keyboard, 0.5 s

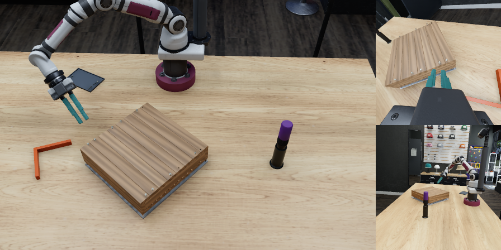R -366 930 874, 52 68 -52, -84 32 -43, 12. Camera 1080, -1 74 67, 100 1 0

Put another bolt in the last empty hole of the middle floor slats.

> a10 f4 w58 i7 e29 l17 z3
